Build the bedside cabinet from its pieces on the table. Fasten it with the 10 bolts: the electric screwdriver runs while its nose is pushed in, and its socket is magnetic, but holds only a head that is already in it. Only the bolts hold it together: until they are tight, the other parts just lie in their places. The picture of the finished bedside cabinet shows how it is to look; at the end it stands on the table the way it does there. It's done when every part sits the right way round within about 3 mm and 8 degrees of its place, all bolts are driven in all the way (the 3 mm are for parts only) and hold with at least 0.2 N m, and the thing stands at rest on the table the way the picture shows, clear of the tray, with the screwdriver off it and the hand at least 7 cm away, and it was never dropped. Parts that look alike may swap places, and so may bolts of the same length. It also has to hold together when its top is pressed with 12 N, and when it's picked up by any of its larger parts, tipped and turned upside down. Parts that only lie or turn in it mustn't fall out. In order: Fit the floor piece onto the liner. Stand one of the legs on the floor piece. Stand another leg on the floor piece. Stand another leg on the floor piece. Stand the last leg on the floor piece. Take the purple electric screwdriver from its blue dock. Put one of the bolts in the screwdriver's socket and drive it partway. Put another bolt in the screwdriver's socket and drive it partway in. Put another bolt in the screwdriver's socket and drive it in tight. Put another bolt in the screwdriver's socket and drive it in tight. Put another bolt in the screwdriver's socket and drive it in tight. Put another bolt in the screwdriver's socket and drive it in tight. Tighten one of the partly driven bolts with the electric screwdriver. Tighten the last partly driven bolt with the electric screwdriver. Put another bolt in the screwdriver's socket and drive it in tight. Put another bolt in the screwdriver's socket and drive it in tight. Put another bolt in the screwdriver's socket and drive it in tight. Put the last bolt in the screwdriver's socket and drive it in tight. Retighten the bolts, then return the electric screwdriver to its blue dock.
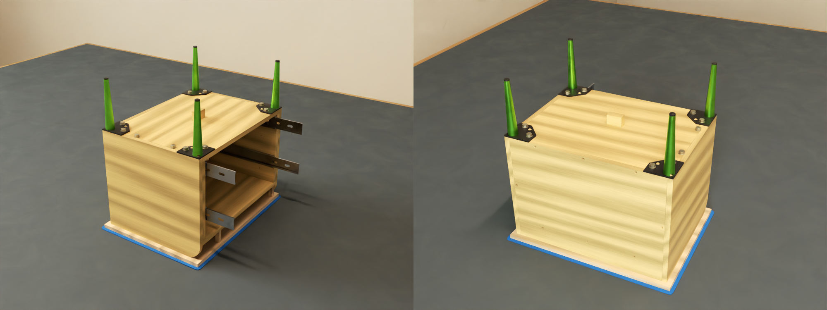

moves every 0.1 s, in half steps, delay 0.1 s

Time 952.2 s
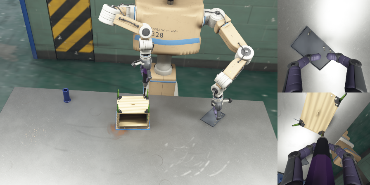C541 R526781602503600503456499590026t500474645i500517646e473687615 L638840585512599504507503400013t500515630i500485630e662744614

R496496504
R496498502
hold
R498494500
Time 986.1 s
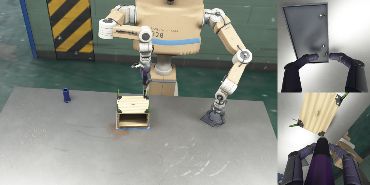C541 R526785602503600502456499590026t500474645i500517646e470704610 L636850583498600502574503432025t500521630i500479631e662752618

L500498502
hold
hold
hold
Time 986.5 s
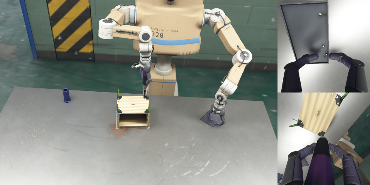C541 R526785602503600502456499590026t500474645i500517646e470704610 L636850582498600501574503433025t500521630i500479631e662752618

hold
hold
hold
L498498502
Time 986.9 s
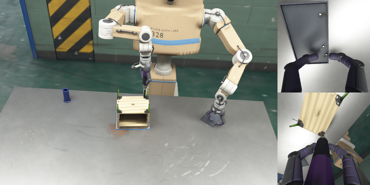C541 R526785602503600502456499590026t500474645i500517646e470704610 L636850582498600501574503433025t500521630i500479631e662752618

L496498504
hold
L494496506
L494496506
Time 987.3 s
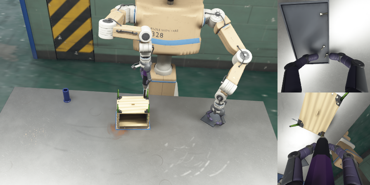C541 R526785602503600502456499590026t500474645i500517646e470704610 L636850583498600501574503432025t500521630i500479631e662752618

L494498506
L494498506
L492498506
L492496506
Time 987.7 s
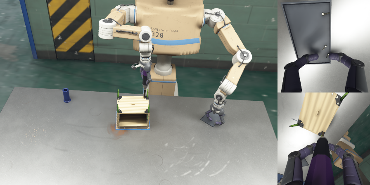C541 R526785602503600502456499590026t500474645i500517646e470704610 L635850584498600501574503433025t500521630i500479631e662752618

L490496508
L490498508
L490498506
L490498506
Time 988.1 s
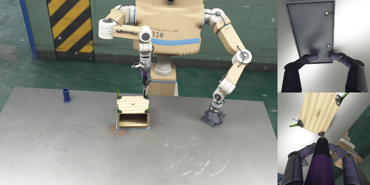C541 R526785602503600502456499590026t500474645i500517646e470704610 L634851585498600501574502433025t500521630i500479631e662753618

L488496507
L488496507
hold
L496498504
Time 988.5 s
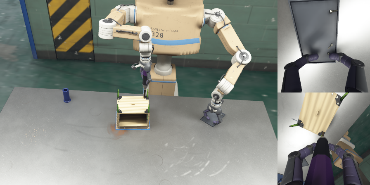C541 R526785602503600502456499590026t500474645i500517646e470704610 L632851585498600501574503432025t500521630i500479631e661753618

hold
hold
hold
Le492512506
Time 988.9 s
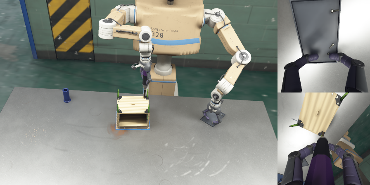C541 R526785602503600502456499590026t500474645i500517646e470704610 L631851586498600501574503432025t500521630i500479631e661753618

L500494502
L500486502
R496506504 L502474500t500499500i500501500
L500458500t500496499i500505498
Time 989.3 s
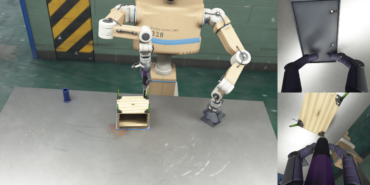C541 R526785602503600502456499590026t500474645i500517646e470704610 L631850586498600501574503432025t500521630i500479631e661754620

L500450502t500493497i500511495
L496450504t500490495i500515492
L496460506t500489494i500516491e505474486
Ri500464479 L496476504t500491496i500512494
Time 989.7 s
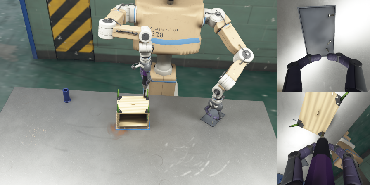C541 R525785602503600502456499590026t500474645i500517646e470704610 L632841586498600501574502432008t500514627i500489626e664751619

L498490502t500495500i500506500
Lt500506505i500490507
Li500490507
Li500491505
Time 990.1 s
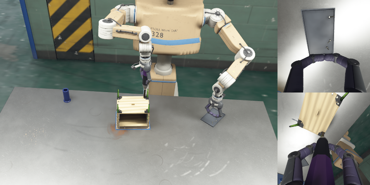C541 R525785602503600502456499590026t500474645i500517645e470704610 L631839586498600501574502433000t500509627i500494626e665748618

hold
Lt500501501
R498500504
R498492504
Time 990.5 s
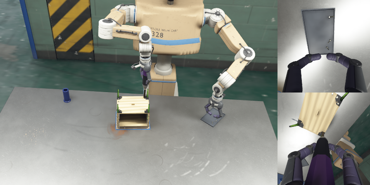C541 R525785602503600502456499590026t500474645i500517646e470704610 L631839586498600501574503432013t500515630i500486631e665748618

R498484504e500482504
R498478504
R498466502i500463478e500464508
R498450504e501448514
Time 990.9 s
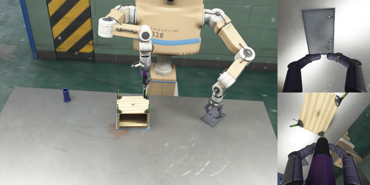C541 R525783602503600503456499590026t500474646i500517646e470702610 L631839586498600501574503433013t500515630i500486631e665748618

R498448502e501444518
R498452502e503448520
R498464500i500463479
Re502480508
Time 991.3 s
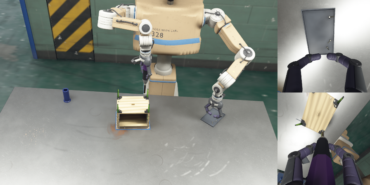C541 R525774602503600503456499590026t500474646i500517646e470691614 L631839586498600501574503432013t500515630i500486631e665748618

Ri500463478
hold
hold
hold
hold
